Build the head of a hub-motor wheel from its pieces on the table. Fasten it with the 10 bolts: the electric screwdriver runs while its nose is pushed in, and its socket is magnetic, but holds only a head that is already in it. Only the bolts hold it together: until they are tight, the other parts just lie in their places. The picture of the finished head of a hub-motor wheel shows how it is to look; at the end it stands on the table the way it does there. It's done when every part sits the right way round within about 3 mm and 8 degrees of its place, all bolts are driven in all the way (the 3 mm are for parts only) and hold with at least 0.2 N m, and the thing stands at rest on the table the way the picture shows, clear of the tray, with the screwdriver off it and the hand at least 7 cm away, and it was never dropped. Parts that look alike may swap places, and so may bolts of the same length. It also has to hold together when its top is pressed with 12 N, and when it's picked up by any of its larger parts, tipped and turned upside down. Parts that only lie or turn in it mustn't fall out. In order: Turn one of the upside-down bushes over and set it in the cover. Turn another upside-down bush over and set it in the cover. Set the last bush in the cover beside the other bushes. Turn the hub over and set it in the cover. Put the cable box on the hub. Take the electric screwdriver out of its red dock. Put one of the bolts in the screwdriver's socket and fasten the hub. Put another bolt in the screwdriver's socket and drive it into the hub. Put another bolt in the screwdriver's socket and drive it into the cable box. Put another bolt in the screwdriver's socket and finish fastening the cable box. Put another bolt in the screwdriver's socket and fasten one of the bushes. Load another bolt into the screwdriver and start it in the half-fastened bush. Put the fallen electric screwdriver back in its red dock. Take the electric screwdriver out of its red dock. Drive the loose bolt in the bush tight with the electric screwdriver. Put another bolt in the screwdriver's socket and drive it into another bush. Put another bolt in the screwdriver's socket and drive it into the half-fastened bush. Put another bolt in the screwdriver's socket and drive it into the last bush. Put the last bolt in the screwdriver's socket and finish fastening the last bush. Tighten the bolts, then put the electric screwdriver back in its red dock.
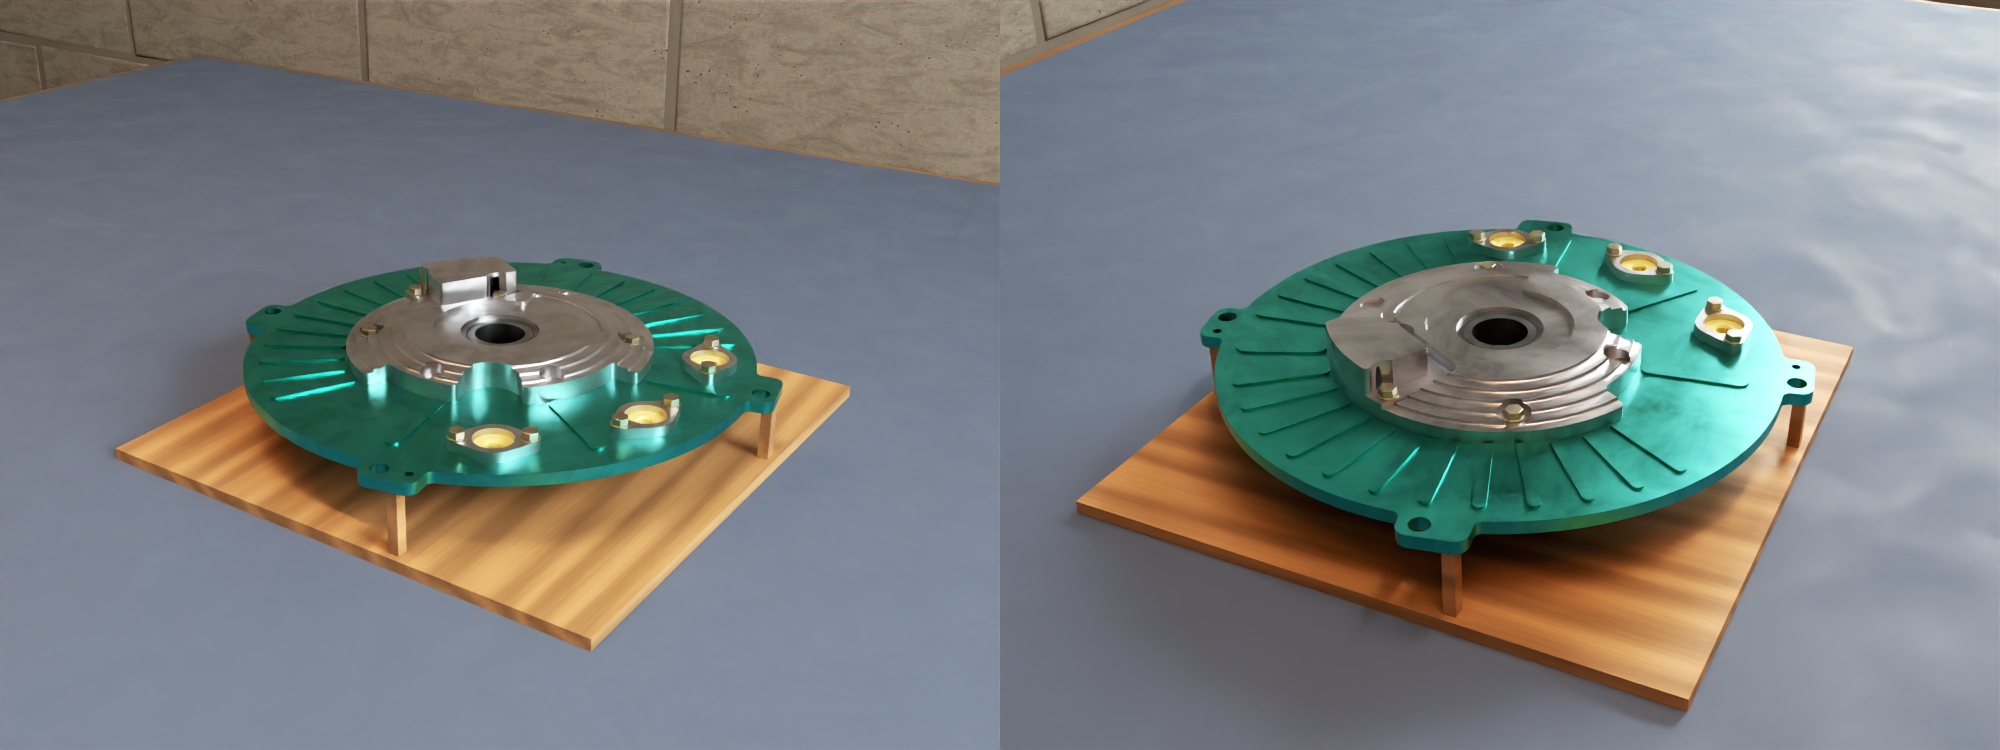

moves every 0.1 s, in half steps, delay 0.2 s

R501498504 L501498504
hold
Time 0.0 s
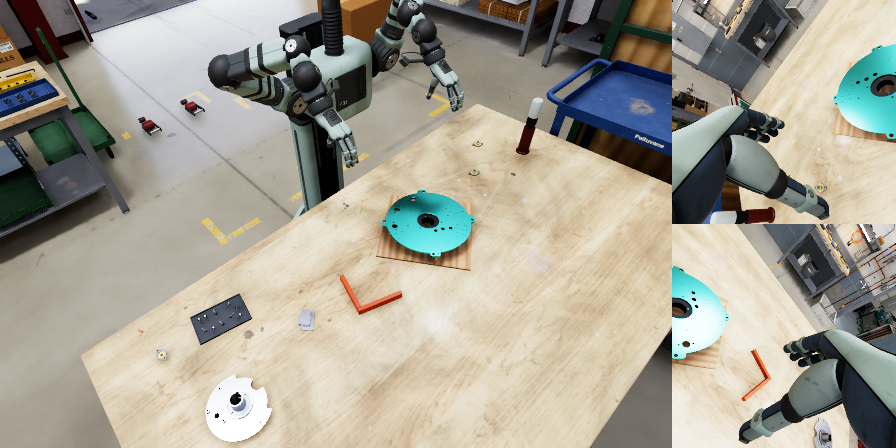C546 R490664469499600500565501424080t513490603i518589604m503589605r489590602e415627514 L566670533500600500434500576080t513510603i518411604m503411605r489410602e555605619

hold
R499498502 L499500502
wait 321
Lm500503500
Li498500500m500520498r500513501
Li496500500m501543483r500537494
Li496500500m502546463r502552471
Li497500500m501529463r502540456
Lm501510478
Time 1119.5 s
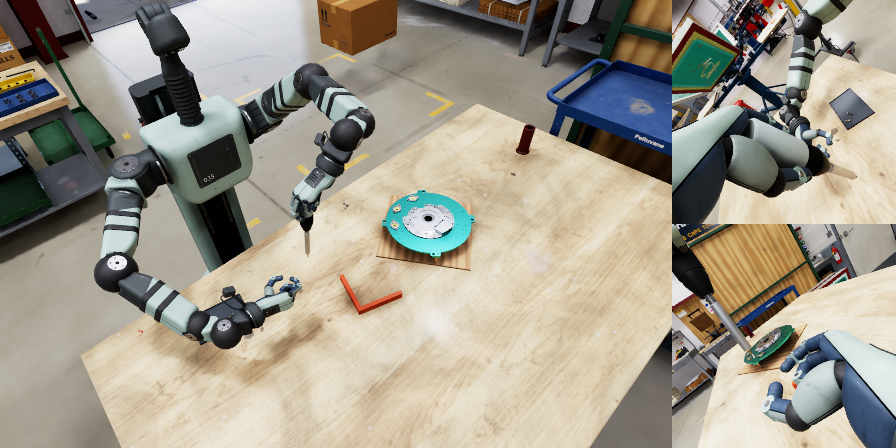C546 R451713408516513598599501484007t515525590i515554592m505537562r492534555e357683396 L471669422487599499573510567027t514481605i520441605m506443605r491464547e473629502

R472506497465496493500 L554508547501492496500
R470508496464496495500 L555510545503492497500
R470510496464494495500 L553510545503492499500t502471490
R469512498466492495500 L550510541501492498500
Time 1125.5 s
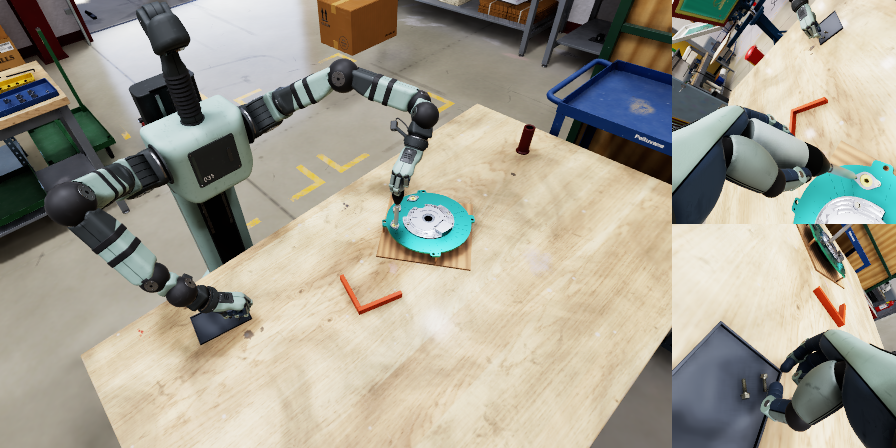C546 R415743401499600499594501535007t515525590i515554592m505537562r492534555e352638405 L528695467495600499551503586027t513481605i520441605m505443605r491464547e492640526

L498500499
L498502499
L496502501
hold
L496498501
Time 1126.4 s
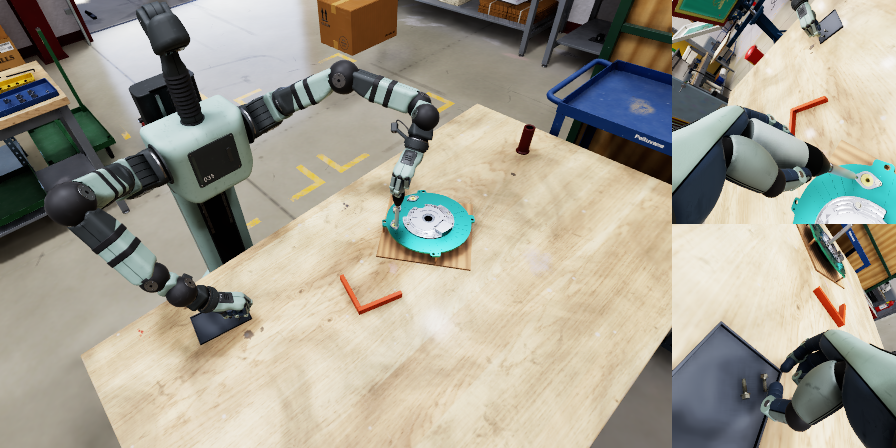C546 R415743401499600500594501535007t515525590i515554592m505537562r492534555e352638405 L529696466495600499551503586026t513481605i520441605m505443605r491464547e493641526

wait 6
Lt502471490
hold
hold
Lt503471490
hold
hold
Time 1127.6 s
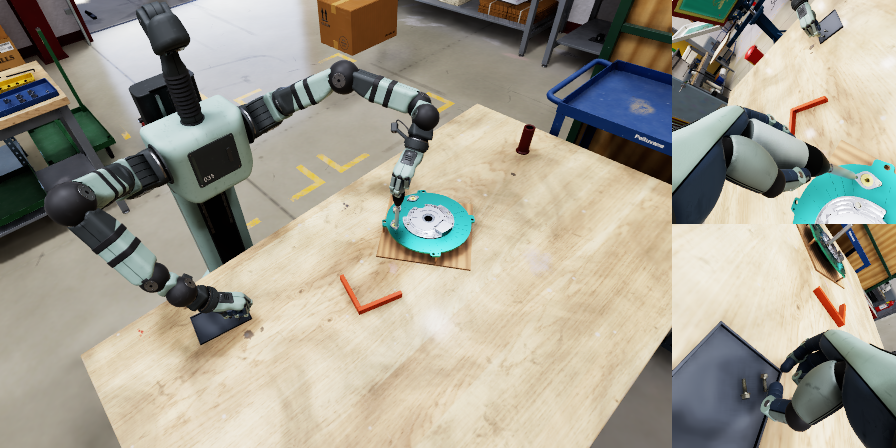C546 R415743401499600499594501535007t515525590i515554592m505537562r492534555e352638405 L529696466495600499551503586026t512481605i520441605m505443605r491464547e493641526

hold
hold
hold
hold
Lt504471490
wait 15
L497496503
hold
hold
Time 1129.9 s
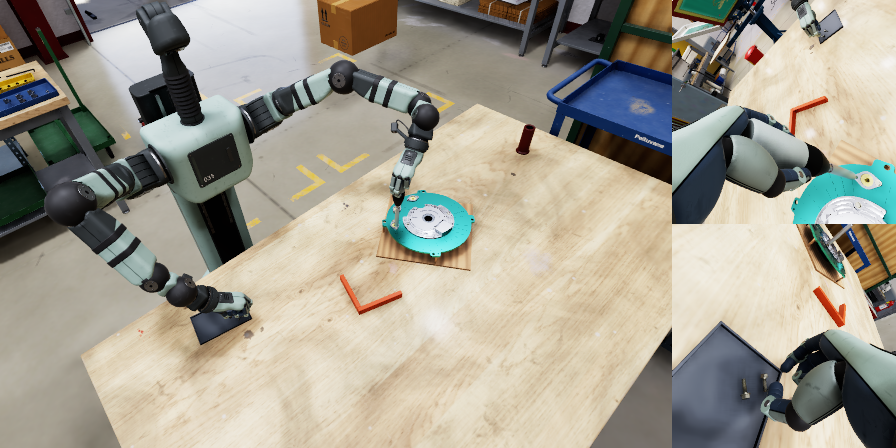C546 R415743401499600500594501535007t515525590i515554592m505537562r492534555e352638405 L529696467495600499551503586026t513481605i520441605m505443605r491464547e493641526

hold
L495498503
hold
L494498500
hold
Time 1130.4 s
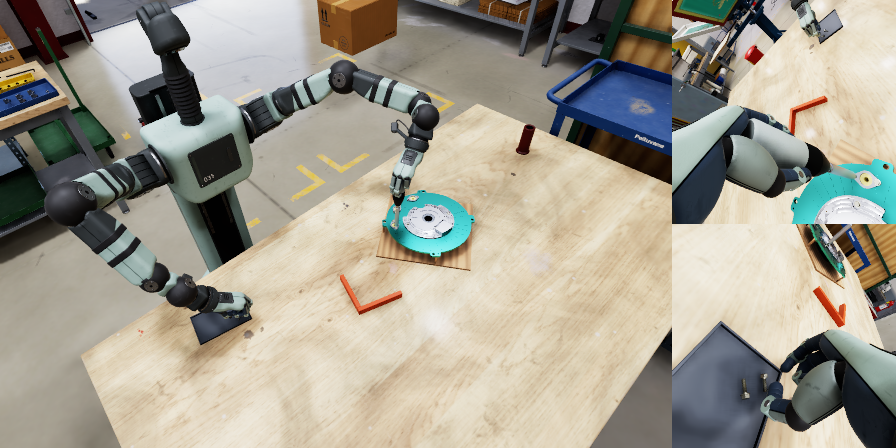C546 R415743401499600500594501535007t515525590i515554592m505537562r492534555e352638405 L529696467495600499551503586026t513481605i520441605m505443605r491464547e493641526

hold
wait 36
L496500501t503476493i498514496m500508497
L496504501t503481495i498512497m500506498
L497508503t502484496i498510497m500505498
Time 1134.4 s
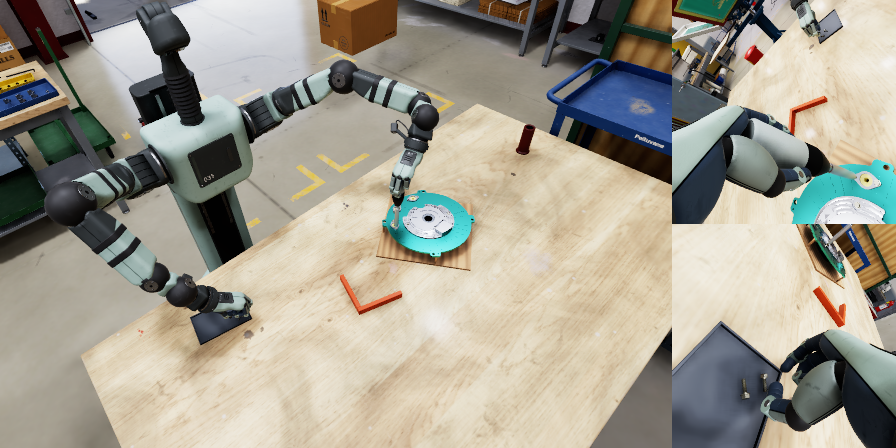C546 R415743401499600499594501535007t515525590i515554592m505537562r492534555e352638405 L529696467495600499551503586026t513481605i520441605m505443605r491464547e493641526

L497508503t502486497i499509498m500504499
L496508501t501487497i499508498m501503499
L496508501t501488498i499507498
L497510503500500500500t501489498
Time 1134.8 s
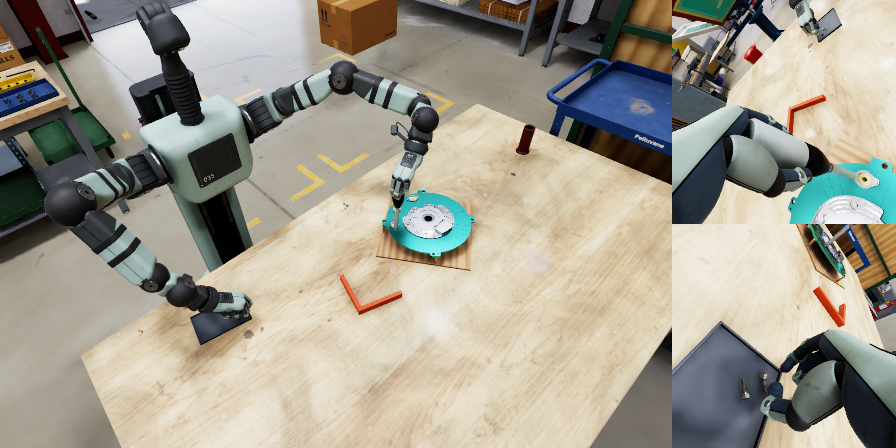C546 R415743401499600500594501535007t515525590i515554592m505537562r492534555e352638405 L529698467495600499551503586028t513482605i519441605m505443605r491464547e493641525

Lm500503499
Lt500490498i499506499m500502499
hold
hold
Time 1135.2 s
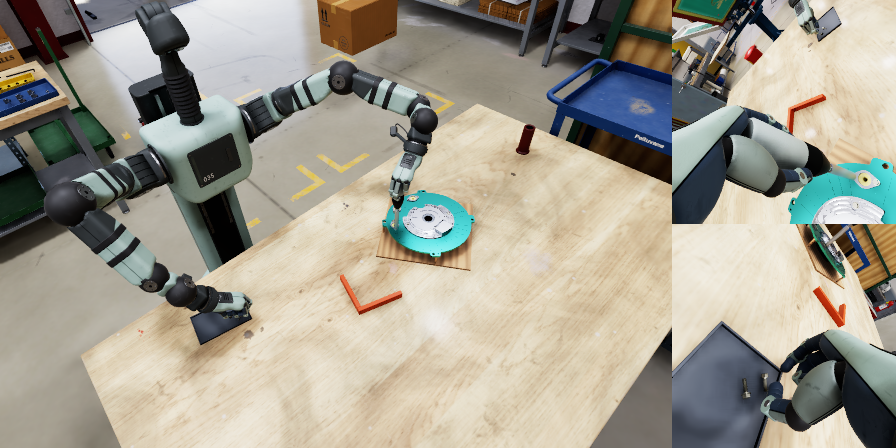C546 R414743401499600500594501535007t515525590i515554592m505537562r492534555e352638404 L528699467496600499551503586028t513482605i520441605m506442605r491464547e493641525

hold
hold
L497502501t501492499i500505499
L497496501t500493499m500502500
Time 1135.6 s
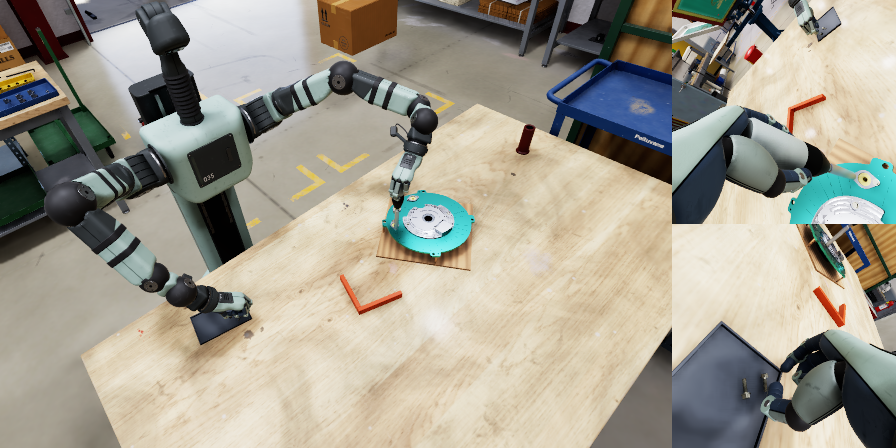C546 R415743401499600500594501535007t515525590i515554592m505537562r492534555e352638405 L528699467496600499551503586028t513482605i520440605m506442605r491464547e493641525

L497494501r500500501
L497494503t500493499i499504499
L495494503498500499500m500502499r500501502
L495494503493500496500t501494499
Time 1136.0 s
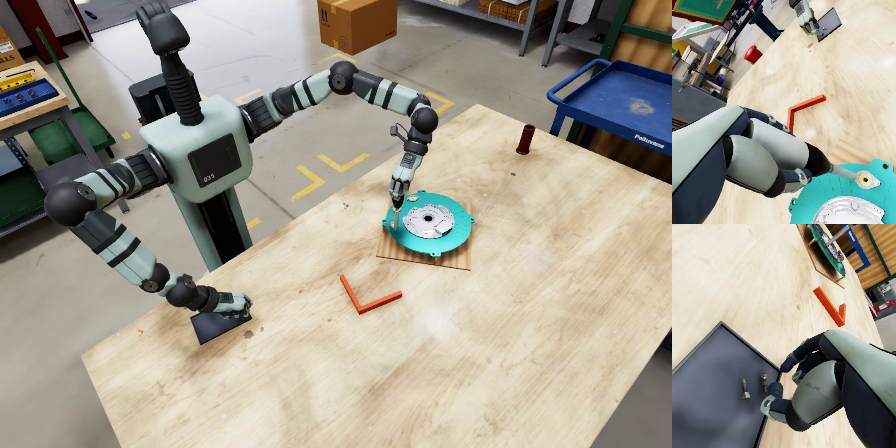C546 R415743401499600500594501535007t515525590i515554592m505537562r492534555e352638405 L529698466495600499551503586029t513482605i520440605m506441606r491464547e493641525

L495494503492500493500
Lr500500501
hold
hold
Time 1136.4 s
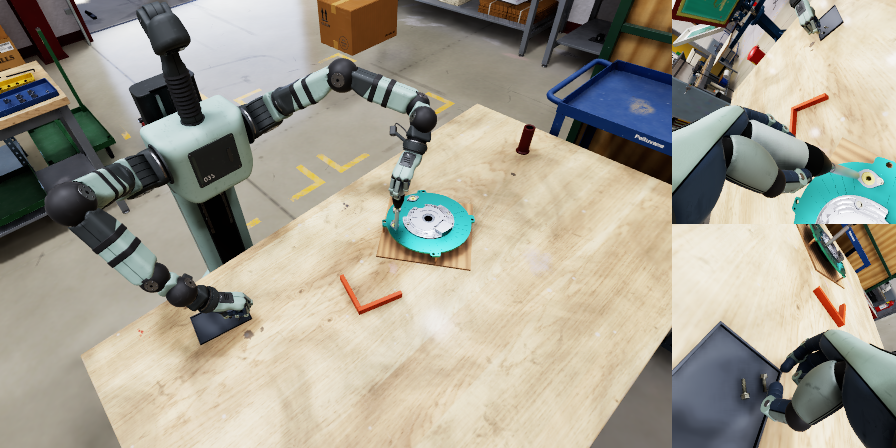C546 R415743401499600499594501535007t515525590i515554592m505537562r492534555e352638405 L529698467498600496551505586029t513483605i520440605m506441605r492465549e491639525

hold
L495498503
L495504503
L496508501m500501500
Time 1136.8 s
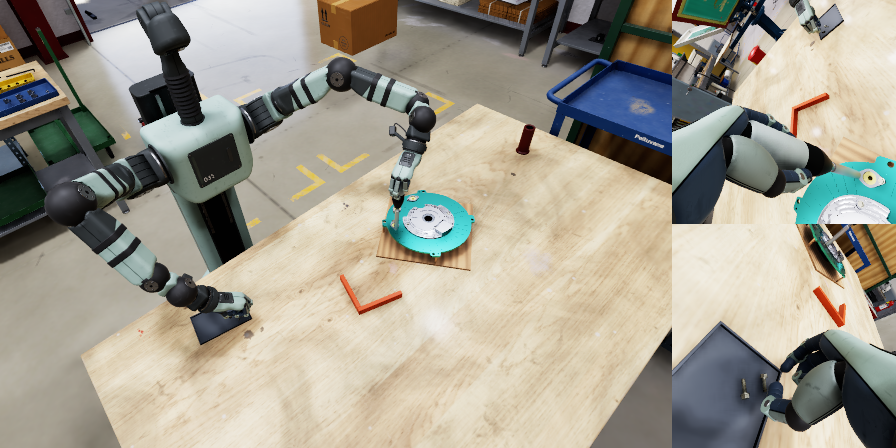C546 R415743401499600499594501535007t515525590i515554592m505537562r492534555e352638405 L529698467498600495551505586029t513483605i520440605m506441605r491465549e491638525

L497510501
L497510501
hold
hold
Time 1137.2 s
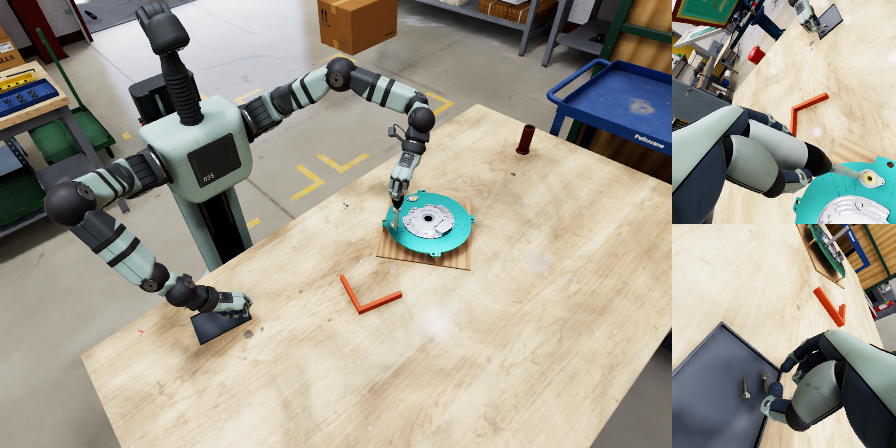C546 R414743401499600499594501535007t515525590i515554592m505537562r492534555e352638405 L528699467499600495552505586029t513483605i520440605m506441605r491465550e491638525

L499506504
hold
L499508504t501496500i500502500
Lt500499500i500501500
